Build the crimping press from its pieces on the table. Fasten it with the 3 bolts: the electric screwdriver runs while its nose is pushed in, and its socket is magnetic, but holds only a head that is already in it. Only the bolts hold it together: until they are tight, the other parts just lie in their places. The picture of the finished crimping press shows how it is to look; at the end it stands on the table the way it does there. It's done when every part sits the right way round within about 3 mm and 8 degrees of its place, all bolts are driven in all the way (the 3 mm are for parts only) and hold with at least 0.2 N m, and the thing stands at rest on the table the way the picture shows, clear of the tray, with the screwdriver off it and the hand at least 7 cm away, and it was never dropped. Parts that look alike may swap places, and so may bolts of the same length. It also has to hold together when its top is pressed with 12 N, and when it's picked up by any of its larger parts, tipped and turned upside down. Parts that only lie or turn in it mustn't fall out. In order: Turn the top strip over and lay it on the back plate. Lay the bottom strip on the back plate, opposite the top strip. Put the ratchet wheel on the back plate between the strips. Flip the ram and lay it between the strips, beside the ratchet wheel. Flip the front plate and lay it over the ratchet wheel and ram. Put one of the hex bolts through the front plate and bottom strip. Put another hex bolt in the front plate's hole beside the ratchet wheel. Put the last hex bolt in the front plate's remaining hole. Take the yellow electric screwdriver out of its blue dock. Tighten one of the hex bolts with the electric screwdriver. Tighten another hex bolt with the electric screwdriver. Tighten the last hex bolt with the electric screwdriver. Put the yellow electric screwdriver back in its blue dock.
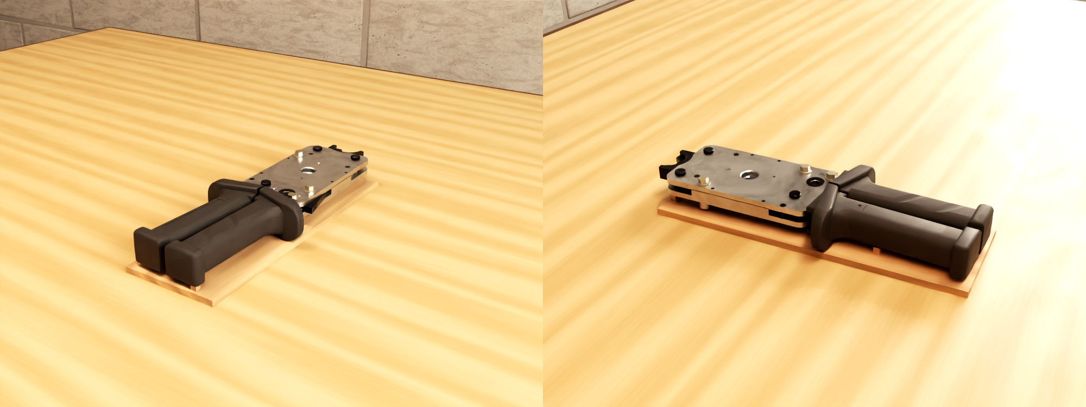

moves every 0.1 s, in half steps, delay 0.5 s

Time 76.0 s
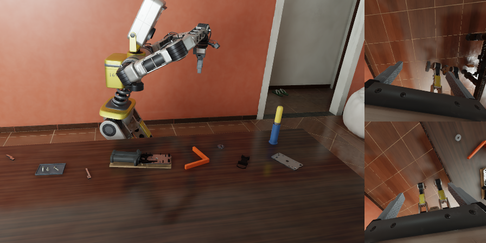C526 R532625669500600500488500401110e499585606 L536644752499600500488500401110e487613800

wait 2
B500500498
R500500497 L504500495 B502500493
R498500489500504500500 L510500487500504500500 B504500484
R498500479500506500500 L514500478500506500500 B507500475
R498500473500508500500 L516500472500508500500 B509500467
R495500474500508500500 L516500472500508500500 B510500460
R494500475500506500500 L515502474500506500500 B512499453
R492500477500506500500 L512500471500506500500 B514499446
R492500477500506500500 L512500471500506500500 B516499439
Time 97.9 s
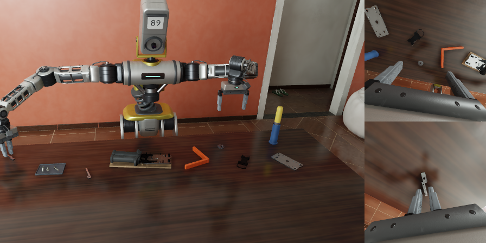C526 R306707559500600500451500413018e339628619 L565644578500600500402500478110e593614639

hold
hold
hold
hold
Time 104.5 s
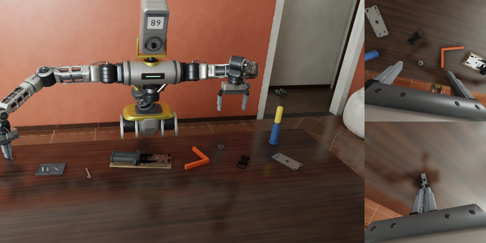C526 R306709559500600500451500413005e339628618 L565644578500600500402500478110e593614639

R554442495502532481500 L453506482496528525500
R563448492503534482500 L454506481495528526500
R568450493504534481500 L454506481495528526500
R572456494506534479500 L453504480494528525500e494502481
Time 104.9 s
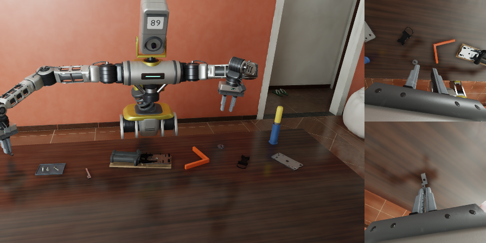C526 R307701560503600500445502416005e338628620 L557645575487599502401488493022e593614636

R575462494506532479500e500510513 L454504481492526524500
R575464494506532479500 L457504480491526526500
R575464494507532480500 L457504480491526526500
R576466495508532479500 L456504479488524526500
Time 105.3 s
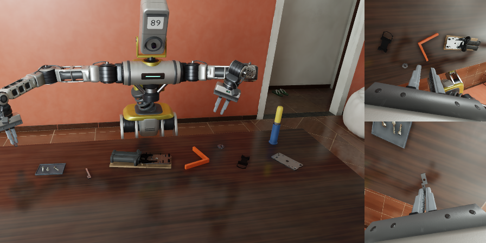C526 R319689559516599498427510432005e338628626 L547646571470595504406470514022e592616632

R576470495508532479500 L456506479488524526500
R576470492510532480500 L456504479487522528500
R578470489513532480500e501506498 L456504479485522526500
R580470490513530480500 L457502480485522526500
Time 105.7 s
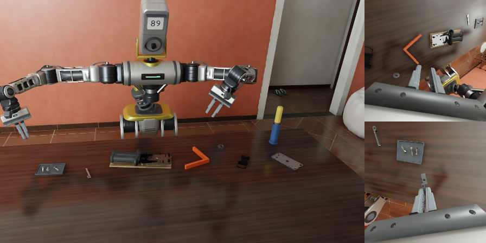C526 R334680557529596496415524452005e338630629 L538647567454588507418454534022e591618628

R580470493513530480500 L454502481485522526500
R579472495514530478500 L454502481482520527500
R576472495516528479500 L457502480480518527500
R576472495517528478500 L457502480480518527500
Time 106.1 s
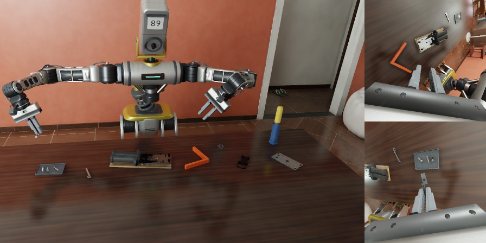C526 R351673556541591495411539475005e338630630 L528648563438578508436444552022e589621623

R579472492517528478500 L457504480481516528500e487522480
R579472492518528479500e501502488 L456502482480516527500
R579472492518526479500 L459502482480514527500
R579472492518526479500 L457502480478514526500
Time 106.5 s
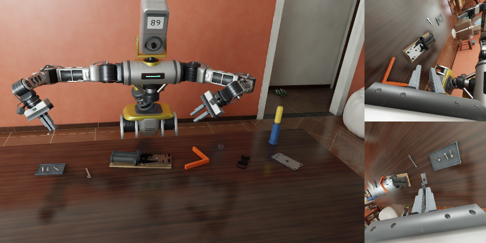C526 R368667554553584493415553500005e338630630 L519648558426566510457441568022e587626618

R579476495521524478500 L456504482477512528500
R579474495522524477500 L455498484477512528500
R578472493522524477500 L455498484477510528500
R578472493523522480500 L455498484477508528500
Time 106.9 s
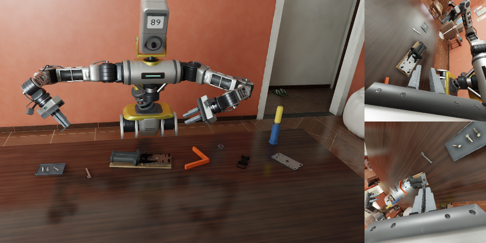C526 R385661553564576492427564524005e338630628 L509649554415551511478445581022e584631614

R576472492524520478500 L456498485477508528500
R578472493524520478500 L456496485476506529500
R578470493524520478500 L455496486474506528500
R578470493526518479500 L457494488475504526500e462550487
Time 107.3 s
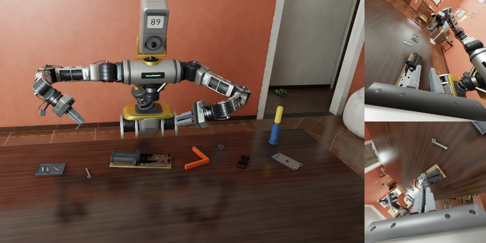C526 R402656552574567491444569546005e338628625 L500649550407535513496457590022e580638610

R577470491527518478500 L457492488475502526500
R577470491527518478500 L456494489474500528500
R576470492527516478500 L455492494474500528500
R575472494527514478500 L456490495476500529500e449552494
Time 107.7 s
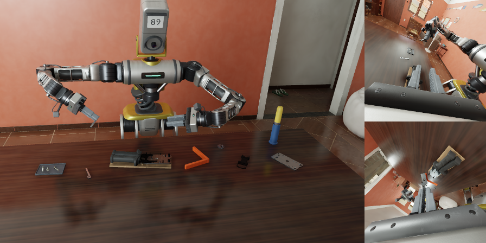C526 R419650550582557490463565566005e338626619 L490648547402518513508475596022e574647606

R573470493528514476500 L457488498476498529500
R575468494530514477500 L456488499475496526500
R576466495528512479500e523478450 L456486502475494526500
R571468496526510479500 L459488502483496520500
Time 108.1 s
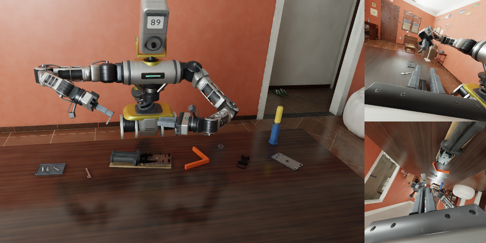C526 R436643548588545489482555582005e340624610 L481647545401500513513496599022e565657603

R558472493522508481500 L465490504490498513500
R534484495513504490500 L479492502
R511494498
hold
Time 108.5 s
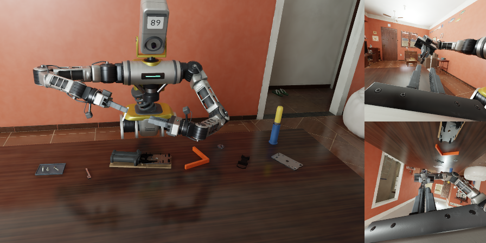C526 R452637547594533488499537593005e343621600 L472644544402482513510517598022e555666602

hold
R500500500
hold
L499500502
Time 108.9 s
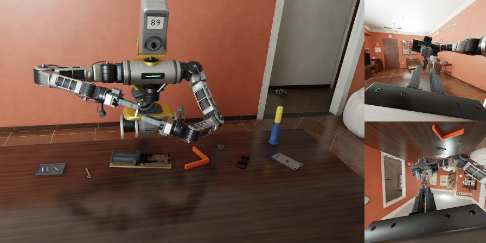C526 R462632546596525488506525597005e348618591 L466642544404475513507524597022e548670601

hold
hold
hold
hold
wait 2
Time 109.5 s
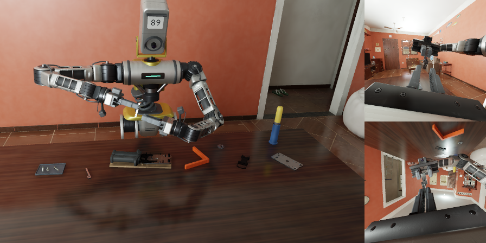C526 R462632546596525488506525597005e348618591 L466642545404475513507524597022e549670601

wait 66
L497500500
L486502502497498500500
L476500505
L474498505498498499500
L478496503500498500500
L480496503
L486498502
L492498501
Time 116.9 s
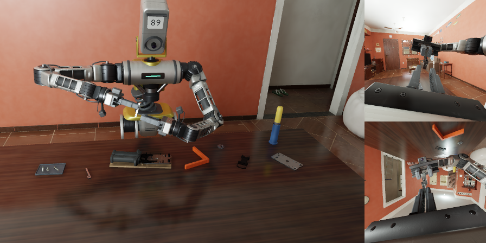C526 R462632546596525488506525597005e348618591 L464643545404475512506525597022e548670601

hold
hold
L500500500500500500478
hold
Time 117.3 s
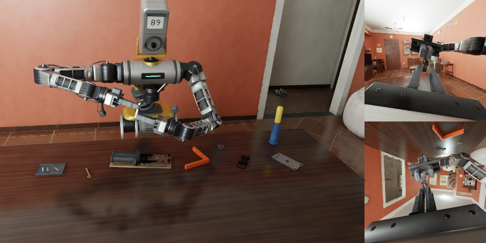C526 R462632546596525488506525597005e348618591 L459642546404475511505525597022e546671601

hold
hold
hold
hold
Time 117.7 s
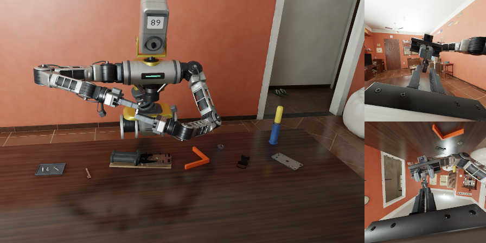C526 R462632546596525488506525597005e348618591 L458642546404475511505525597021e545671601

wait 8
R498500499500500500515
R498500499500500500512
R500500500
hold
hold
hold
hold
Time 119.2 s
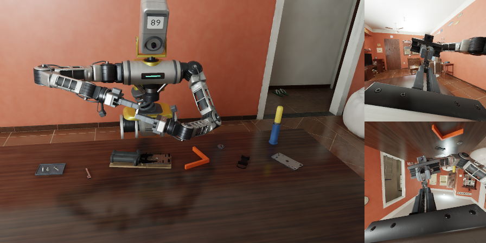C526 R462632546596525488506525597013e348618591 L458642546404475511505525597009e545671601

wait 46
R489498502 L511504498501500496500
R472494504 L525508496500500490500
R458492506494498505500 L532514497502502481500
R454492505486496512539 L531520498503502470500e546462495
R452496501478494519500 L533526500503500462500
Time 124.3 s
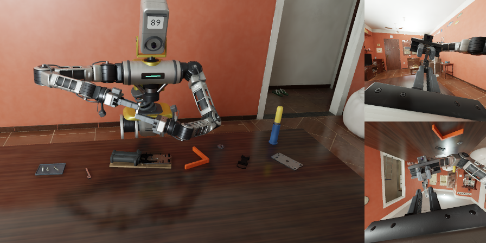C526 R462632546596525488506525597017e348618591 L458642546404475511505525597009e545671601

R450502500475490524500 L532530501504500461500
R451510498474488525500 L530534503504500461500
R451518496474488525500 L526534505503500460500
R453524492475486526500 L526536505503498460500
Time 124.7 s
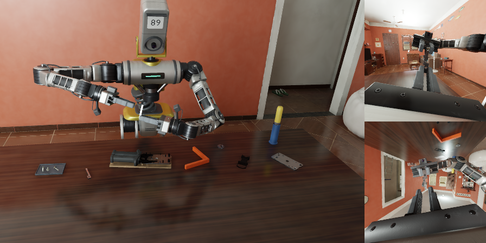C526 R455631547596527488504528596017e346619596 L463644545402485512508523597009e549669601

R456528492475484526500 L526538505503498462500e530456497
R460532490475484526500 L525540506503498462500
R460536490476484525500 L524540508503498462500
R461538488476482525500 L521540508503496460500
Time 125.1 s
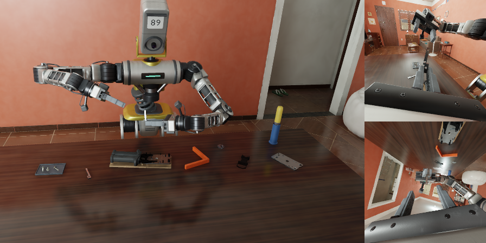C526 R445632547591540489491545589056e343620601 L470651546402514511514517597009e559660600

R464540488478480526500 L521538506503496460500
R468540486478480526500 L521538506502494461500
R468540486479478524500 L521542506502494461500
R468540486481478526500 L520542507502494461500
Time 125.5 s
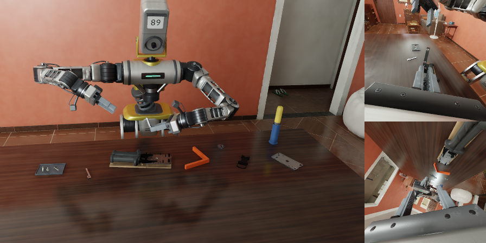C526 R436638545583555489472557577056e342620603 L475659547409541511516511598009e565651599

R469542484481478526500 L517542508502494461500
R472544484482476524500 L517542508500494463500
R475544486484476525500 L520540507500494463500e491470486
R475546486484474525500 L520538507500494463500
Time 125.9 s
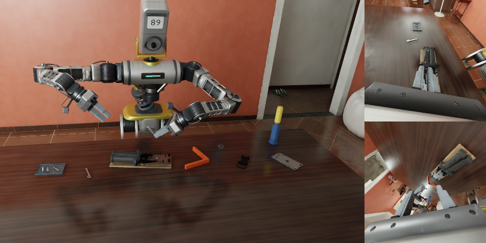C526 R428647542573568491451562561056e342620603 L480668548424565509515504599009e567644598

R477546488485474524500 L517538508499492462500
R474548488486474525500 L515540506499492462500
R475546486486472525500 L512540504499492462500
R478546489489472524500 L512540504499492462500
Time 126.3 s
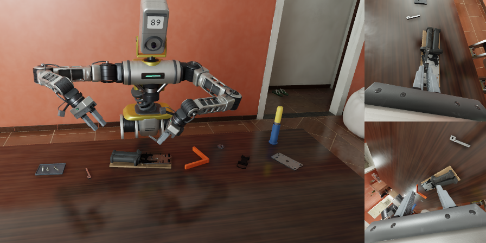C526 R421656539561579493431558542056e344620600 L484677550445583506511500599009e566639596

R480546490490472523500 L513538502496492462500
R480546490490472523500 L512536501497494468500
R482546491492470524500 L507532500496496475500
R484546491492470524500e518494473 L503522500498496486500
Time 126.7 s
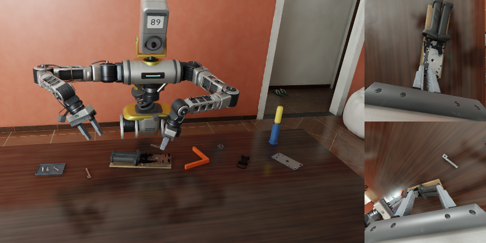C526 R416666536547588494415548521056e345619597 L487685551470595504505498600009e563634592

R486546489495470524500 L502508501499498494500
R486546489496470522500 L502502501
R486548492498468523500
R488548496498468523500
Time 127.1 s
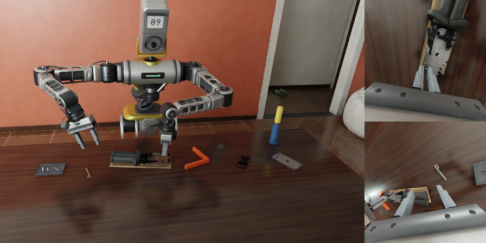C526 R412676534533594496406533498056e347620592 L490693552496600501499499600009e555632587

R491546498499468522500
R493544500500474517500
R494540501502480514500
R497526500501488508500
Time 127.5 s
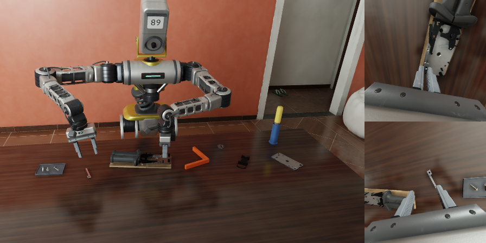C526 R409686532517599498404516475056e351619586 L490695552500600500498500600009e553632586

hold
hold
hold
R500500500
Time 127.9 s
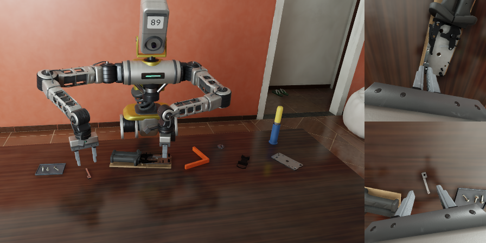C526 R407696531503600500411502455056e356620581 L490695552500600500498500600009e553633586

hold
hold
hold
hold
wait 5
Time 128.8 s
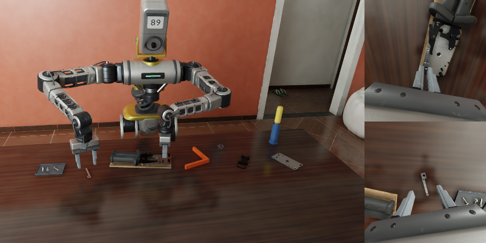C526 R407698531500600500412500452056e357621579 L490695552500600500498500600009e553633586

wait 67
L499504502
L498516503
L498524503e500506500
Re501494498 L500522500
L500516500
L500514500
L500514500
L500508500
hold
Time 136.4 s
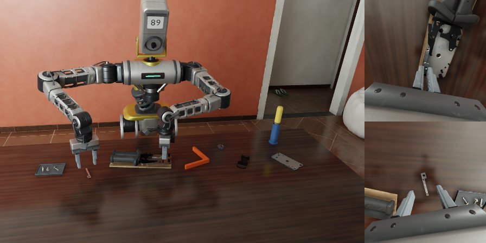C526 R407698531500600500412500452056e357621579 L490698553500600500498500600009e553634586

hold
hold
hold
hold
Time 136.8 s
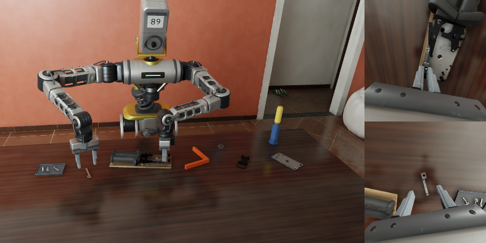C526 R407698532500600500412500452056e357620579 L490701552500600500498500600009e552634586

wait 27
L503504500500498500500
L506502499
L504502501
L499500502
L498500499500502500500
L502500497
L503502500
L502502504
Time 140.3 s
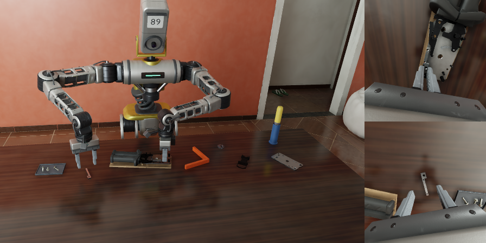C526 R406698531500600500412500452056e357620579 L490701552500600500497500600009e553634586

L499502502500498500500
L497502498
L500502497500500500500
L503502500500502500500
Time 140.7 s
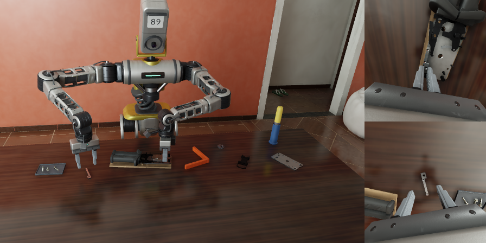C526 R407698531500600500412500452056e357620579 L490701552500600500498500600009e553634586

hold
L500504500
hold
hold
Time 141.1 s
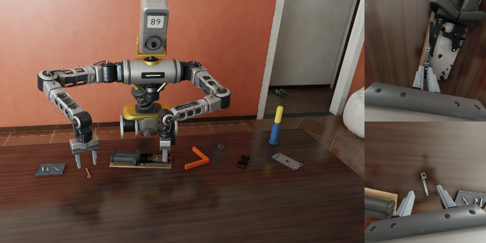C526 R407698531500600500412500452056e357620579 L490701552500600500497500600009e553634586

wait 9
L497502500500498500500
hold
L501502498500502500500
hold
L499502502
L498502503501498498500
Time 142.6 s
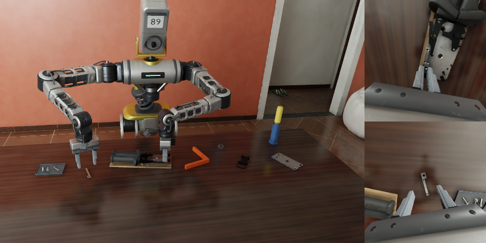C526 R407698532500600500412500452056e357620579 L490701552499600500498500600009e553634586

L498502499501498498500
hold
L502500501500502500500
hold
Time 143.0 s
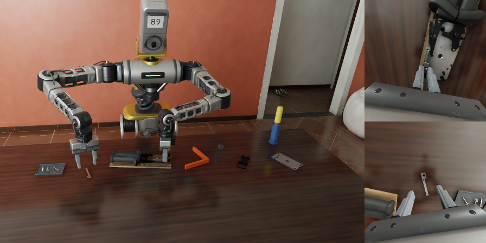C526 R406698532500600500412500452056e357620579 L490701552499600500498500600009e553634586

L497500498
L497500498500498500500
hold
L500502497
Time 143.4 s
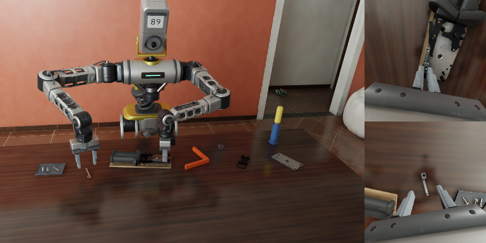C526 R407698532500600500412500452056e357620579 L490701552500600500498500600009e553634586

L501502498
hold
hold
hold
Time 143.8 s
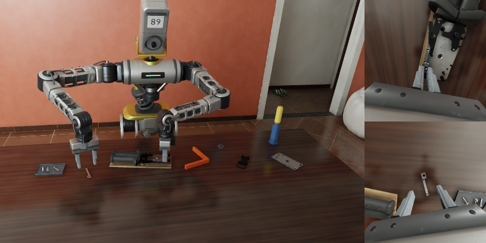C526 R407698532500600500412500452056e357620579 L490701552500600501498499600009e552634586

hold
hold
hold
hold
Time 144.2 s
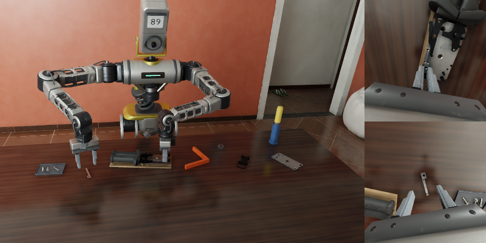C526 R406698532500600500412500452056e357620579 L490701552500600500498500600009e553634586

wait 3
L498502499498496499500
hold
L500500500500502500500
L500500500500506500500
L499502502
L499502502500500500500
L500502500500496500500
L500504500500494500500
L500506500500498500500
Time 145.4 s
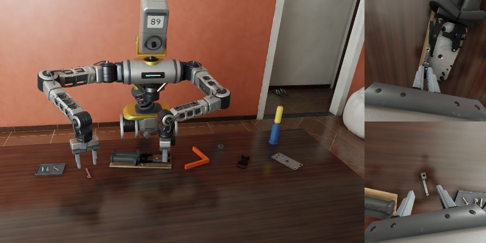C526 R407698531500600500412500452056e357620579 L490701552500600500497500600009e553634586

L500510500
L500512500500502500500
L500510500
hold
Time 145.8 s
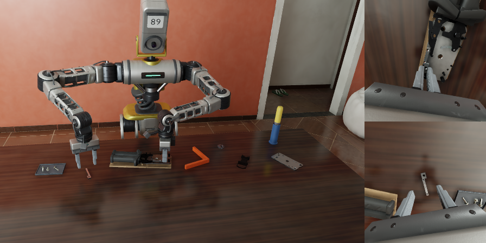C526 R407698531500600500412500452056e357620579 L490702552500600500498500600009e553635586

hold
hold
hold
hold
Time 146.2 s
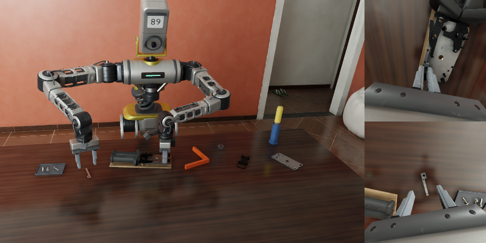C526 R406698531500600500412500452056e357620579 L490703552500600500497500600009e552636586

hold
hold
hold
L500504500500500500515
L500504500500500500508
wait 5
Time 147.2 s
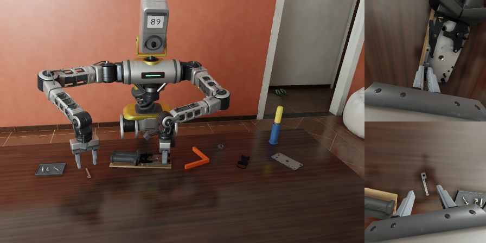C526 R407698532500600500412500452056e357620579 L490703552500600499498501600013e552636586

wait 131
R500504500500500500461 L500498500
R502520501 L500488500
R502536501499498502500 L500474500
R500544503 L500462500
R500542503 L500454500
R502534501 L500444500
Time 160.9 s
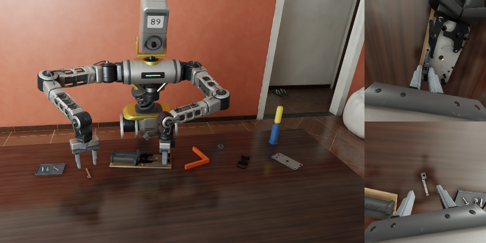C526 R406698531500600500412500452056e357620579 L490704552500600500498500600017e552636586

R500524500 L500438500
R500512500 L500448500
L498466499
L498484499
